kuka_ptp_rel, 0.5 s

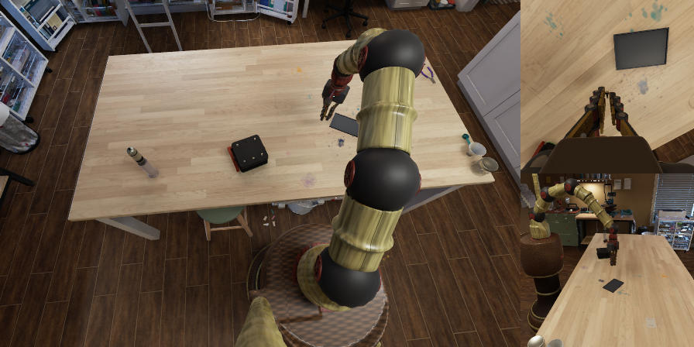R joints 15 41 24 71 0 44 20, 696 -180 117, -1 0 -100, -57 -82 1, 8. Torso joints 271. Base. Camera 41 183 980, 41 -4 -91, -9 -100 0

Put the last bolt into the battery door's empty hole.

PTP_REL {A1 -9.07, A2 -5.87, A3 3.35, A4 6.93, A5 0.26, A6 -4.92, A7 19.11}
GRIP(6.3)
